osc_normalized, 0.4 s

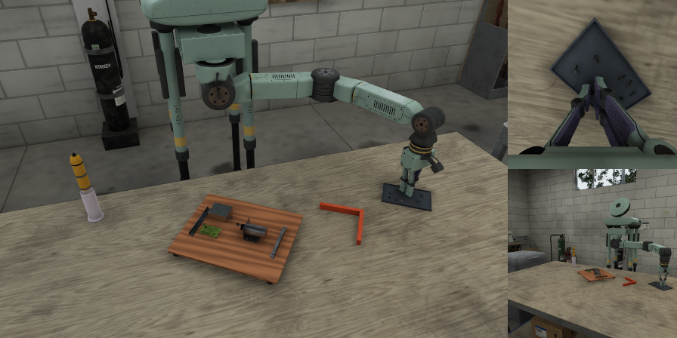R 624 526 21, 0 0 -100, 19 -98 0, 7. Base. Camera 1392 -207 779, -78 22 -58, 28 96 -1

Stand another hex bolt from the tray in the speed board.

[0.010, -0.038, 0.128, -0.001, 0.001, 0.013, 0.88, 0.000, 0.000, 0.000]
